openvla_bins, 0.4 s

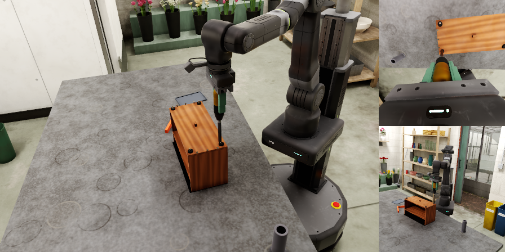R 94 -64 973, 7 81 58, -25 -55 80, 32. Base. Camera 867, -8 -81 -59

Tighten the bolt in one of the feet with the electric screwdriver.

129 128 129 128 128 128 0 128 128 128
